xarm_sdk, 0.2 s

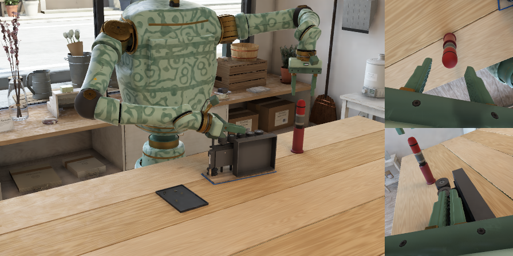R 473 14 149, 26 92 -28, 96 -28 -2, 6. L 450 315 230, 0 1 -100, -65 -76 -1, 56. Base. Camera 1655 -979 680, -78 53 -32, 56 83 1
right.set_servo_cartesian([473.3, 13.8, 149.4, -175.6, -73.8, 69.8])
right.set_gripper_position(46)
left.set_servo_cartesian([450.1, 314.7, 230.3, -179.6, 0.4, -40.3])
left.set_gripper_position(431)
base.move(0.0, 0.0, 0.0)

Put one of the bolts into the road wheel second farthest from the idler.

right.set_servo_cartesian([474.0, 12.0, 148.0, -175.9, -73.6, 69.9])
right.set_gripper_position(0)
left.set_servo_cartesian([450.2, 314.5, 230.3, -179.6, 0.4, -40.3])
